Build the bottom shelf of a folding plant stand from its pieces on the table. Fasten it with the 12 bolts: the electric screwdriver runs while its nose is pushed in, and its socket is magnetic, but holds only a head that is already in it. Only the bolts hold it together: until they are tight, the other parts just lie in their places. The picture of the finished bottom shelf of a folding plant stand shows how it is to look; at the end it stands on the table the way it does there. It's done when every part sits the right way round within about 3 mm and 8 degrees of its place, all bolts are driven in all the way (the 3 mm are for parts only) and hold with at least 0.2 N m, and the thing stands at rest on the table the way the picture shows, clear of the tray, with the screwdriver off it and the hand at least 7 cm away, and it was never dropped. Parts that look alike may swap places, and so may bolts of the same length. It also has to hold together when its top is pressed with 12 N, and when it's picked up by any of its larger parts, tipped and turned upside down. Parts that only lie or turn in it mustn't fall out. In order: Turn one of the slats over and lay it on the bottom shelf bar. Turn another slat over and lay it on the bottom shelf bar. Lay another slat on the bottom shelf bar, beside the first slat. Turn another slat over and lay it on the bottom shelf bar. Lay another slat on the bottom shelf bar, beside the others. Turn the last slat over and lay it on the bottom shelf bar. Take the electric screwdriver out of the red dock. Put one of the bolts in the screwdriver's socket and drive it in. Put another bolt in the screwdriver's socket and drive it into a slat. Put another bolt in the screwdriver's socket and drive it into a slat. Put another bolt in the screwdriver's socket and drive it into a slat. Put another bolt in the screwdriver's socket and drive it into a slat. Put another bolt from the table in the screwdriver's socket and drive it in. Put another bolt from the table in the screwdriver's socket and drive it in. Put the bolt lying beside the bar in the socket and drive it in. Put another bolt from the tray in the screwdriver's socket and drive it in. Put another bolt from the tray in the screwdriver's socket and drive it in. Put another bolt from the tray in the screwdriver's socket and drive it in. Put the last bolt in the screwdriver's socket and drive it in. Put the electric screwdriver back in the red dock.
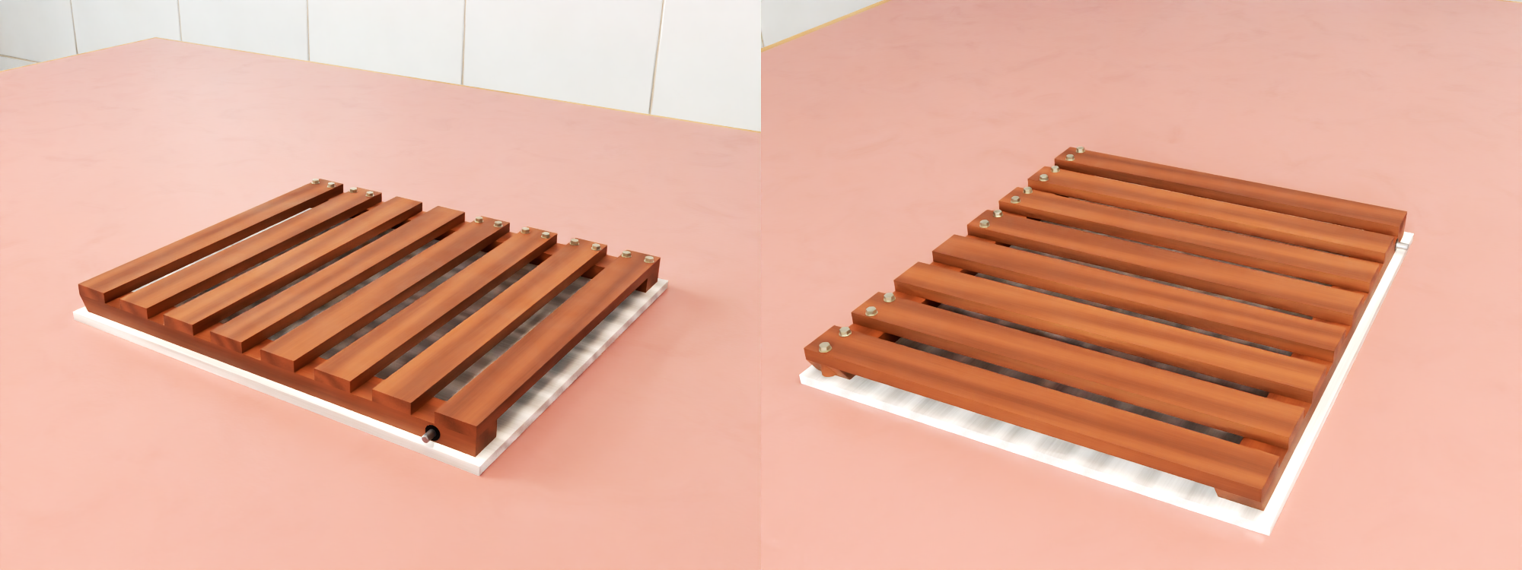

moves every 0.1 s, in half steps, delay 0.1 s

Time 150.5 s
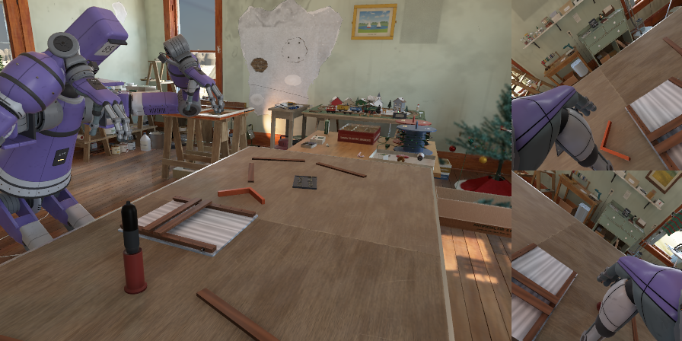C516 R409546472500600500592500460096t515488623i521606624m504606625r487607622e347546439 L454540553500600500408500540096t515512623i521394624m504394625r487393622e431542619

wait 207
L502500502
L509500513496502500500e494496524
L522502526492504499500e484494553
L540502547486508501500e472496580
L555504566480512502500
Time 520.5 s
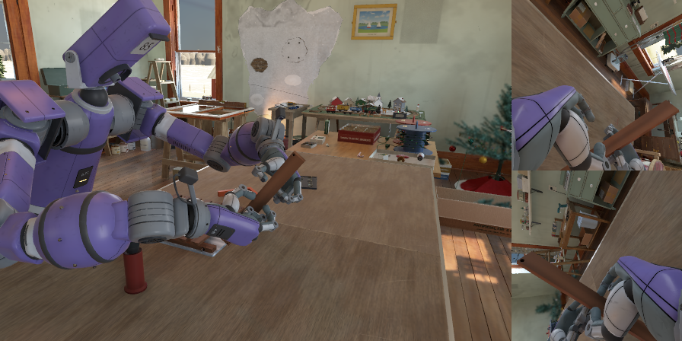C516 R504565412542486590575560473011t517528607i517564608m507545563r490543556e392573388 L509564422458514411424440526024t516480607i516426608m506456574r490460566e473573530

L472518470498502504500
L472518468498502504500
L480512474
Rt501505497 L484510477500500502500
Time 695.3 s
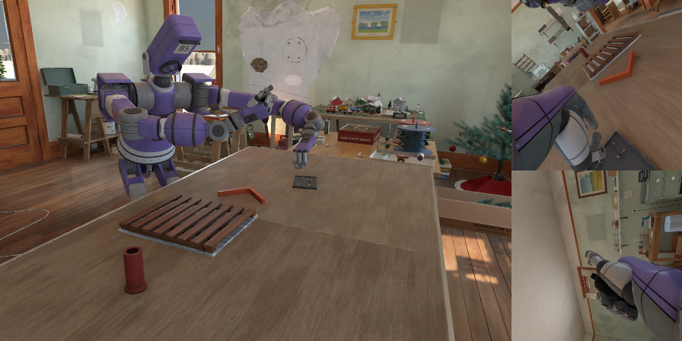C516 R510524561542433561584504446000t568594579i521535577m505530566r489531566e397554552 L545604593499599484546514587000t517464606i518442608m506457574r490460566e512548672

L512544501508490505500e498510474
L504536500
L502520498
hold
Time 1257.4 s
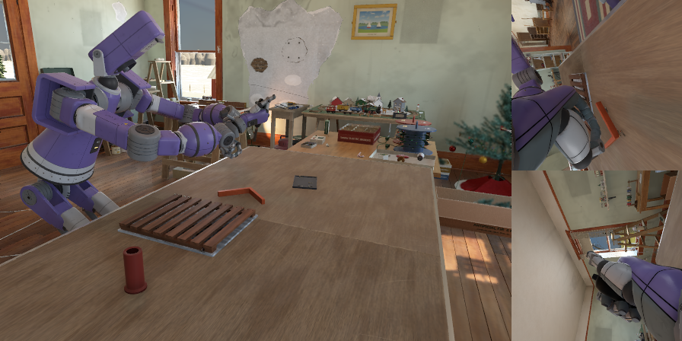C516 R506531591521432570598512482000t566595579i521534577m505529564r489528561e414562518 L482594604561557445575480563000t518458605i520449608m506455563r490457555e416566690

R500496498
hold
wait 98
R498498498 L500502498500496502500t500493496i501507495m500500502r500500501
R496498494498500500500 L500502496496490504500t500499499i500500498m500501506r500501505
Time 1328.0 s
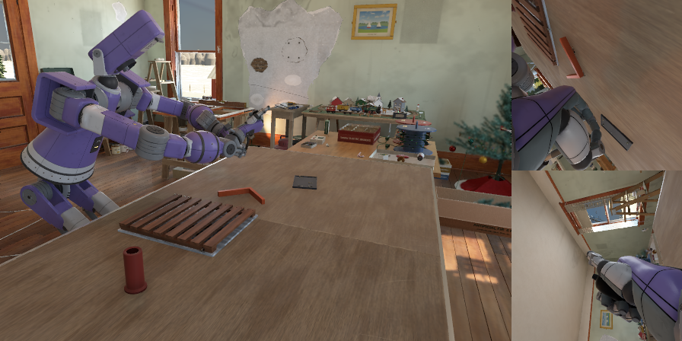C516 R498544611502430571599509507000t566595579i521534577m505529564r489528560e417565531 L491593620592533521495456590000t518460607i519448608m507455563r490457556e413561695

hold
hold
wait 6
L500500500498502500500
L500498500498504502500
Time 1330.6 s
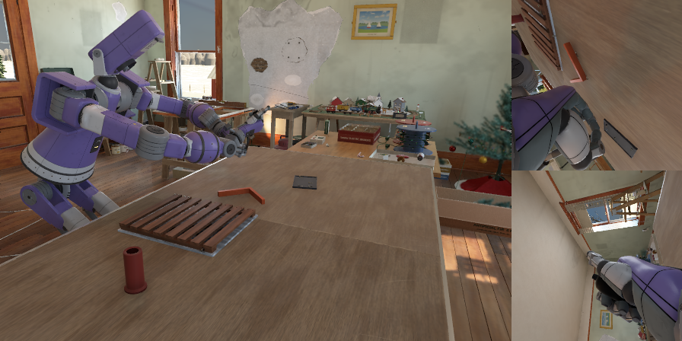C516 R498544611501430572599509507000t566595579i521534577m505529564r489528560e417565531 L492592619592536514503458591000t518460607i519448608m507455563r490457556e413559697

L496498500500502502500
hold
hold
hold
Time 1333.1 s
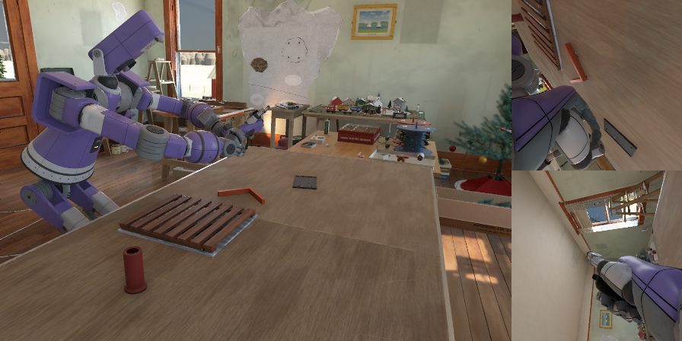C516 R498544611502430572599509507000t566595579i521534577m505529564r489528560e417565531 L490592619592536515501458591000t518460607i519448608m507455563r490457556e412560697

L506500500500502500500
L504500504500502502500
L500498504
hold
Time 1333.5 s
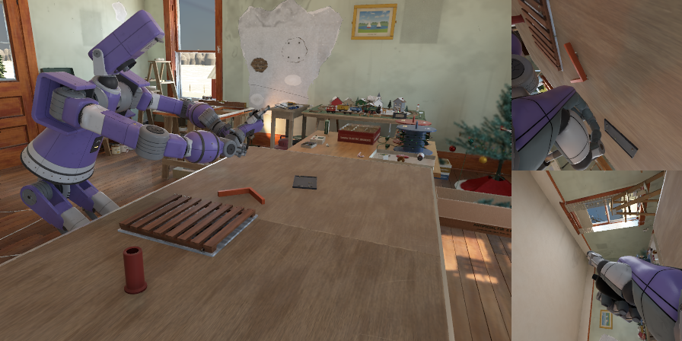C516 R498544611501430572599509507000t566595579i521534577m505529564r489528560e417565531 L491592619592536514503458591000t518460607i519448608m507455563r490457556e413559697

L498498500500502500500
L498498498
hold
hold
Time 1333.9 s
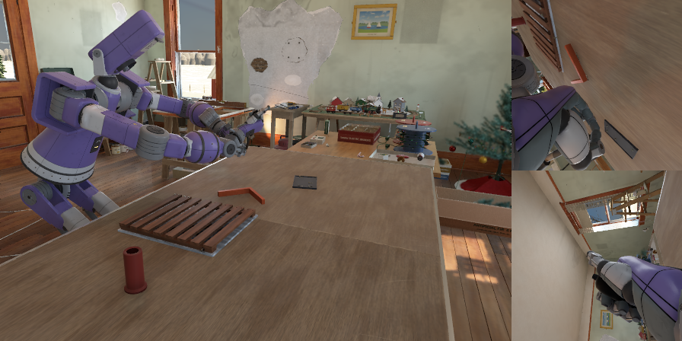C516 R498544611502430571599509507000t566595579i521534577m505529564r489528560e417565531 L491592619592537513504458591000t517460607i519448608m507455563r490457556e412559697

hold
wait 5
L500498500500504502500
L500498502498512506500
L500498504495518510500
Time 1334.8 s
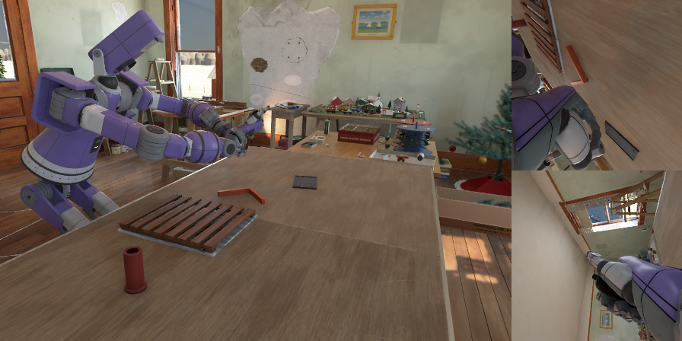C516 R498544611502430572599509507000t566595579i521534577m505529564r489528560e417565531 L491592619592538511507458591000t517460607i519448608m507455563r490457556e412559697

L500498504495522512500
L500498502493526512500
L500498502493526512500
L500498502495522512500
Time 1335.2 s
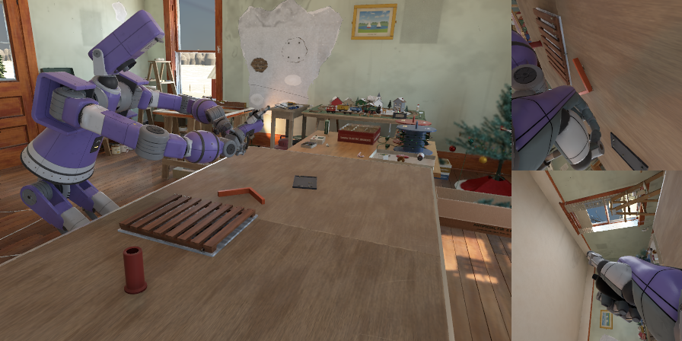C516 R498544611502430571599509507000t566595579i521534577m505529564r489528560e417565531 L491592619589545493525464590000t517460607i519448608m507455563r490457556e411554700

L502498502495518510500
L500498500496512506500
L500498500498506502500
hold
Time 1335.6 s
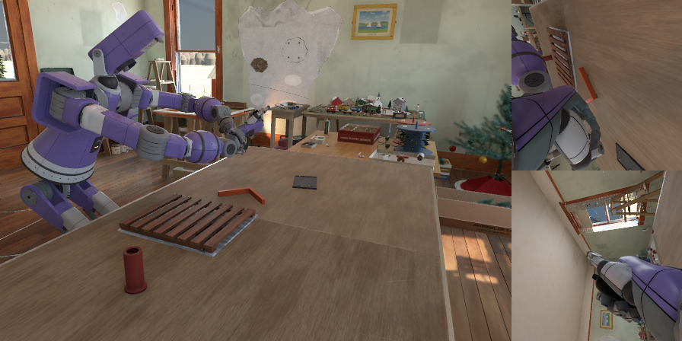C516 R498544611502430571599509507000t566595579i521534577m505529564r489528560e417565531 L491592619585550482537468587000t517460607i519448608m507455563r490457556e411552701

hold
hold
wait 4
L500500500500508504500
L498500500497516510500
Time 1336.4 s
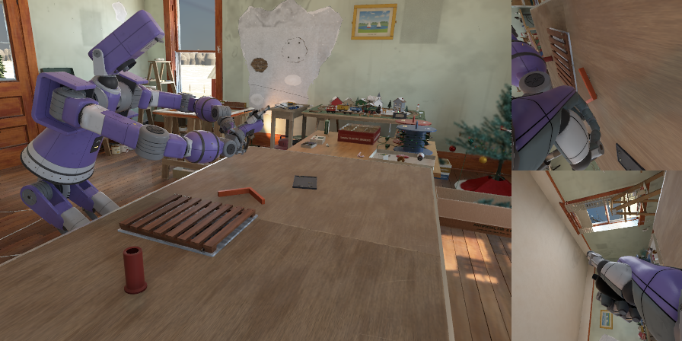C516 R498544611502430572599509507000t566595579i521534577m505529564r489528560e417565531 L491592619585550482538468587000t517460607i519448608m507455563r490457556e411552701

L500500500495522512500
L500498500493524512500e511502491
L500498500493524512500
L500498502493524512500
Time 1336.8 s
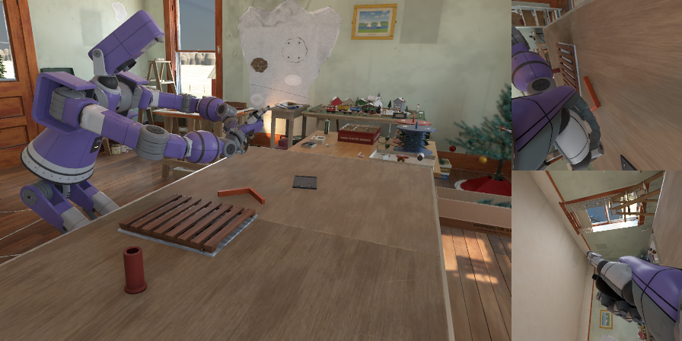C516 R498545611502430572599509507000t566595579i521534577m505529564r489528560e417565531 L490592618577555468552474581000t517460607i519448608m507455563r490457556e412553699

L500498502495520510500
L500500500497516508500
L500498500498508504500
Lt502485491
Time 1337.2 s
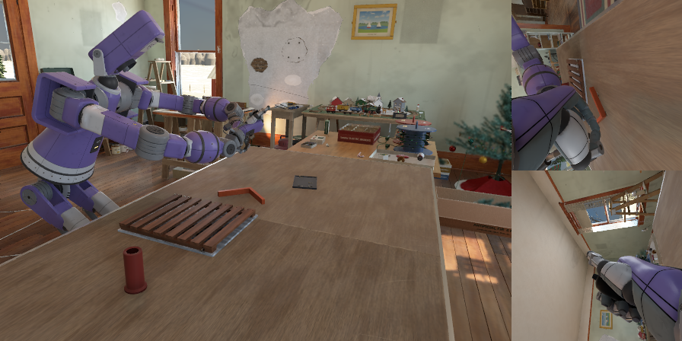C516 R498545611502430572599510507000t566595579i521534577m505529564r489528560e417565531 L490592618568558455565481573000t516460607i519448608m507455563r490457556e415554697

hold
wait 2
R500498500500500498500
hold
hold
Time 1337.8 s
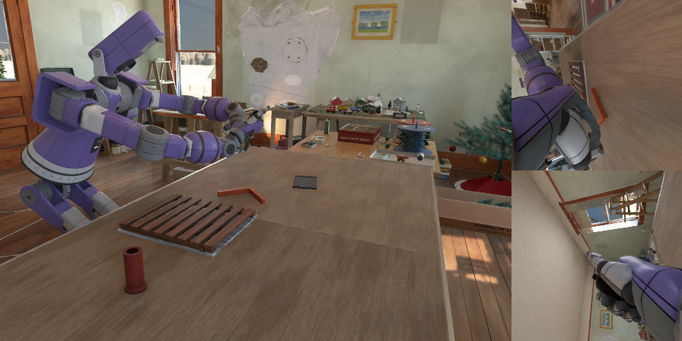C516 R498545611502430571599509507000t566595579i521534577m505529564r489528560e417565531 L490592618567559454566482573000t516460607i519448608m507455563r490457556e415554696

hold
L500502500
L500502500500498498500
hold
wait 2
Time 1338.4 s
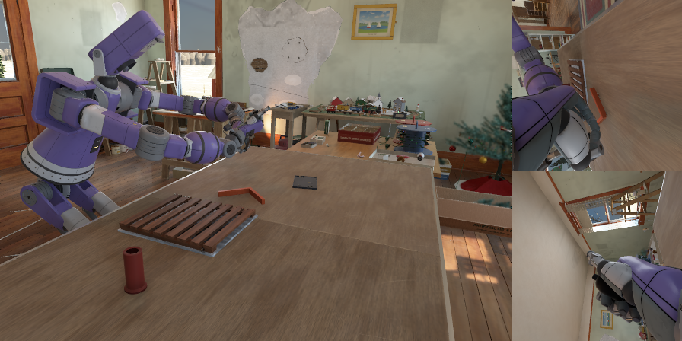C516 R498545611501430571599509507000t566595579i521534577m505529564r489528560e417565531 L490592618568558455565481574000t516460607i519448608m507455563r490457556e415554697

hold
hold
hold
hold
Lt503485491
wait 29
Lt504485491
hold
hold
hold
hold
hold
hold
hold
hold
hold
hold
hold
hold
hold
hold
hold
hold
hold
hold
hold
hold
hold
hold
hold
hold
hold
hold
hold
Lt504487493i504514489
L500498500t504490495i503512491
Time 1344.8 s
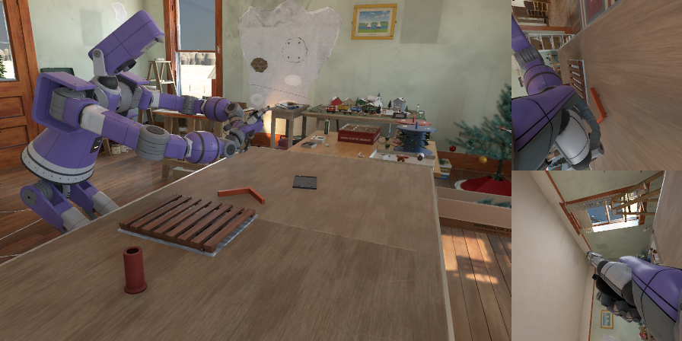C516 R498545611501430571599509507000t566595579i521534577m505529563r489528560e417565531 L490592618568558455565481574000t517460607i519448608m507455563r490457556e415554697

Lt502494497i502507495
Lt500499499i501501499
Lt499501500i500499500
Lt499501500i497498501
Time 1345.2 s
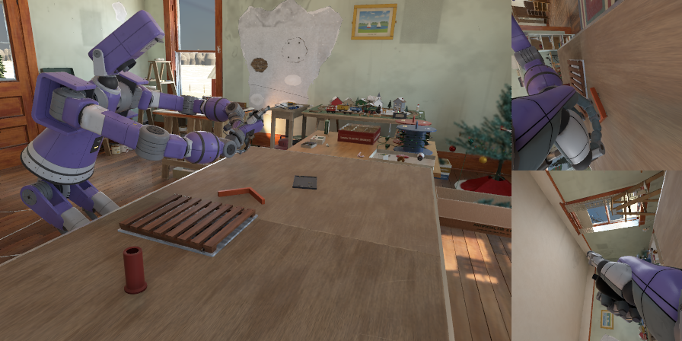C516 R498544611501430571599509507000t566595579i521534577m505529564r489528560e417565531 L490592618568558455565481574000t517461607i521449608m507455563r490457556e415554697

Lt499502500i498497501
Lt500505500i498493500m500501503r500501502
Li499493499m500501507r500502506
Lm500502507r500503507
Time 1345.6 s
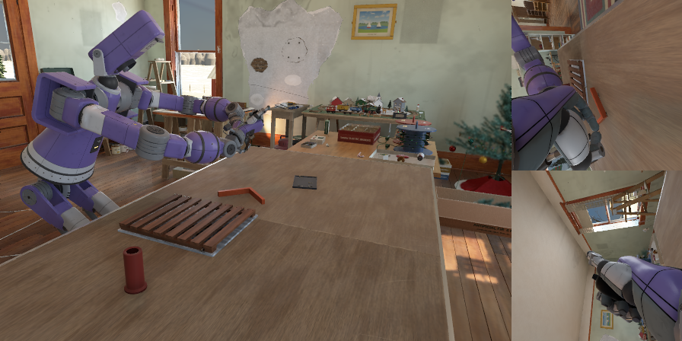C516 R498544611501430571599509507000t566595579i521534577m505529564r489528560e417565531 L490592618568558455565481574000t517464607i518444609m507456565r490457557e415554697

Lm499501507r500502506
Lm499500505r500501504
R500494498 L498500500m500500502r500500503
R503484492 L494498502m500499502
